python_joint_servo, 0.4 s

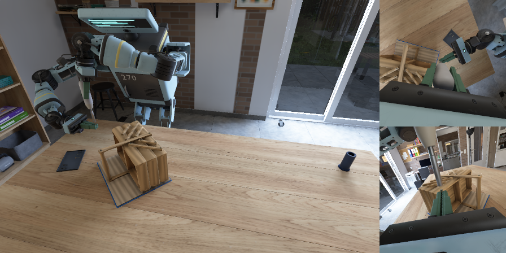R joints 96 42 -97 89 5 43 63, 519 -42 950, 1 100 -3, 100 -1 0, 2. L joints 123 8 -72 83 87 -98 34, 524 -37 1115, 19 -16 -97, -65 -76 0, 33. Torso joints 422. Base. Camera 1211 565 1468, -82 -18 -54, -21 98 0
right.servo_j([1.676, 0.731, -1.689, 1.547, 0.095, 0.743, 1.093])
right.gripper.move(0.002)
left.servo_j([2.140, 0.141, -1.255, 1.443, 1.513, -1.707, 0.594])
left.gripper.move(0.033)
torso.move(0.422)
base.move(0.000, 0.000, 0.000)

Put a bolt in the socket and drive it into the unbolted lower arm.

right.servo_j([1.676, 0.731, -1.689, 1.548, 0.095, 0.743, 1.093])
right.gripper.move(0.004)
left.servo_j([2.113, 0.148, -1.266, 1.463, 1.496, -1.691, 0.601])
left.gripper.move(0.000)
